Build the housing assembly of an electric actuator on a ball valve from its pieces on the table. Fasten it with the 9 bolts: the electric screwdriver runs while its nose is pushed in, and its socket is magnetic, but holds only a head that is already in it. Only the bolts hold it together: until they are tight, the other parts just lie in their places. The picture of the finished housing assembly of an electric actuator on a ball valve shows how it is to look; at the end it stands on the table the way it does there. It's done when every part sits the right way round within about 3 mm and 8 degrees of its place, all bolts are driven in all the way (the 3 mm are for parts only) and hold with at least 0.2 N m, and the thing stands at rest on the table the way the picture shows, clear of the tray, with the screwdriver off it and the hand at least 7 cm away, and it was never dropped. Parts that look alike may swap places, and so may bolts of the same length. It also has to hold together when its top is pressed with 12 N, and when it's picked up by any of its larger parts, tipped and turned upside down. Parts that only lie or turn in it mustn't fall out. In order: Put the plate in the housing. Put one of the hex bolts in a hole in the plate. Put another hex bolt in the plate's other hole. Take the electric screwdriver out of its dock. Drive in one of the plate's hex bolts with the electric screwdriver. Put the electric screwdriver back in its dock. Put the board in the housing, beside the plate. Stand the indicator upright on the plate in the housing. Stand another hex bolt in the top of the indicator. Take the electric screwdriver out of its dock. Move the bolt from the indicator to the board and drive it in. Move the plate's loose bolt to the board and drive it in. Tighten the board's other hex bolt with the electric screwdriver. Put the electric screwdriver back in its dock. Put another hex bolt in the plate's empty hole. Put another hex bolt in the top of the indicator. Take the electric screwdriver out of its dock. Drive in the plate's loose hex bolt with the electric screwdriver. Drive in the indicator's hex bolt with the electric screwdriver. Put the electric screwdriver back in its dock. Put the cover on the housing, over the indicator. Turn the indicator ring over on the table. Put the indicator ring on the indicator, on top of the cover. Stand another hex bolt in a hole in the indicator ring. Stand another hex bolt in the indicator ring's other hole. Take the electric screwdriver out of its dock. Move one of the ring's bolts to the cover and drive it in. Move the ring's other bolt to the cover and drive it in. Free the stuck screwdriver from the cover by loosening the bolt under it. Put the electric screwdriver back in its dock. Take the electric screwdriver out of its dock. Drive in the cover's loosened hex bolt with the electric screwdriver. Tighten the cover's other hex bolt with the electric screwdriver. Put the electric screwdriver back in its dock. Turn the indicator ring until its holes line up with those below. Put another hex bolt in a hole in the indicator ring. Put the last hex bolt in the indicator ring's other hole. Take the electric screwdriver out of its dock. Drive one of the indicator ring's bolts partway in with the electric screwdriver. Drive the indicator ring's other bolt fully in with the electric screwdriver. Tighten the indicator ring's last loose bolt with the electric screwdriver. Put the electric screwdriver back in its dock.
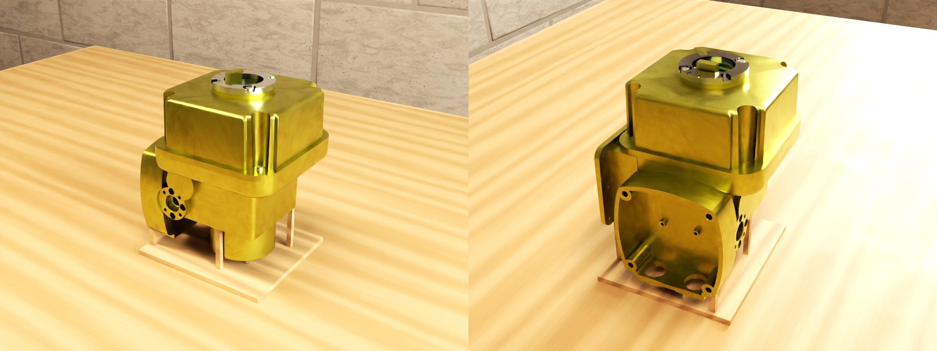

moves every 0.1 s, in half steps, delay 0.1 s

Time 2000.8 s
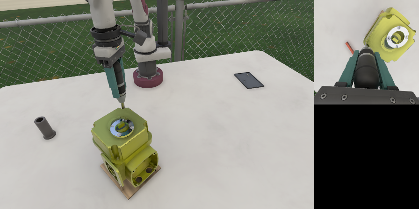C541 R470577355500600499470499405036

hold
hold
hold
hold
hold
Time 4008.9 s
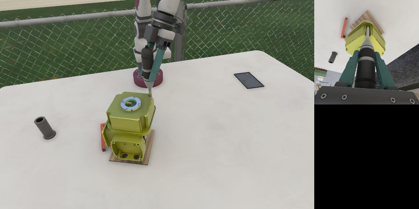C541 R490573367467591475558499419036

R500490500
R500490500
R500490500
R501492502
R501494502
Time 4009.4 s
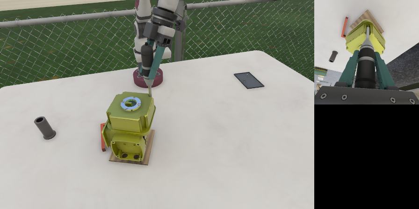C541 R490571367467591475558499419036

hold
hold
hold
hold
hold
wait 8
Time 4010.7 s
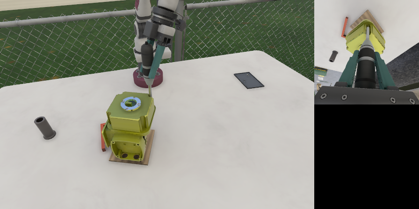C541 R490571367466591475558499419036

hold
hold
hold
hold
hold
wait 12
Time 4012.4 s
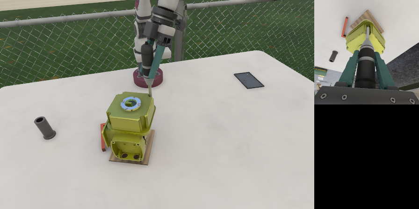C541 R490571367466591475558499419036

hold
hold
hold
hold
hold
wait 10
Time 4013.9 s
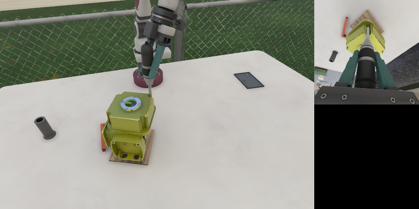C541 R490571367466591475558499419036

hold
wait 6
R498498501
R497498504
R497498504
R497498504
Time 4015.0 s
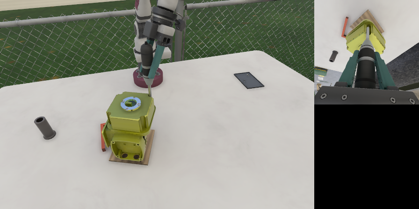C541 R489571368467591475558499419036

hold
R499498503
R499498503
R499498503
hold
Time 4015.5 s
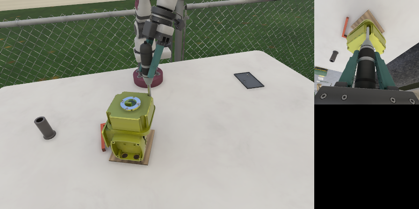C541 R489571368467591475558499419036

hold
hold
hold
hold
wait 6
R498498501
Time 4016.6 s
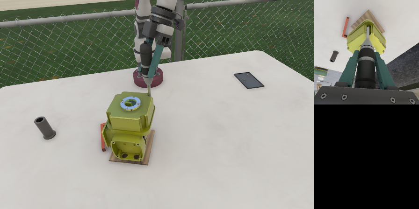C541 R489571368467591475558499419036

hold
hold
hold
hold
hold
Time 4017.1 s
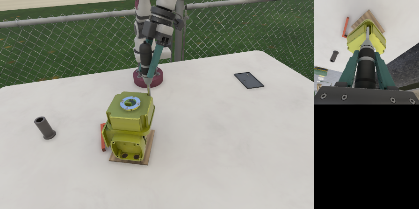C541 R489571368467591475558499419036

hold
hold
hold
hold
hold
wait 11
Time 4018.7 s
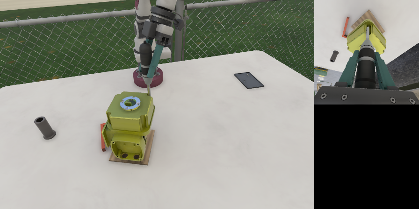C541 R489571368467591475558499419036

hold
hold
hold
hold
hold
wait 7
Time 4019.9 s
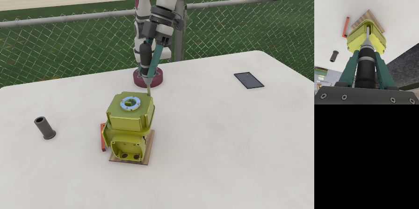C541 R489571368467591475558499419036

hold
hold
hold
hold
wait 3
R501498502
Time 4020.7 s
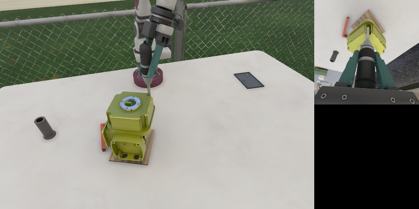C541 R489571368467591475558499419036

R499498503
hold
R497498504
hold
hold
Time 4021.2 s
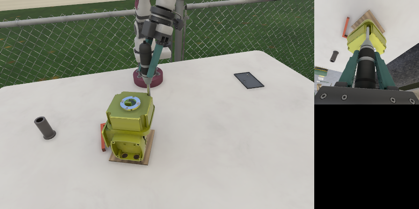C541 R488571369467591475558499419036

hold
hold
hold
hold
hold
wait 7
